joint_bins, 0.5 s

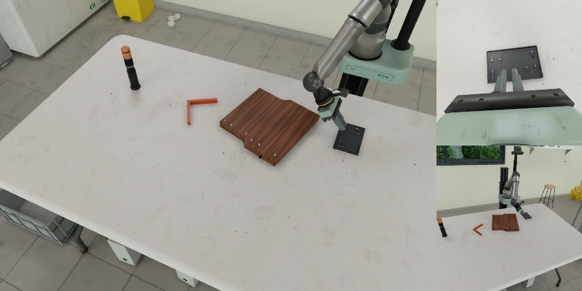R joints 0 43 -19 94 58 71 42, 587 14 807, 2 66 -75, 100 -3 1, 12. Torso joints 400. Base. Camera 1635 2 1849, -56 -29 -77, -42 91 -3

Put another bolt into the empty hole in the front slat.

137 124 139 154 153 127 111 28 128 128 128 128
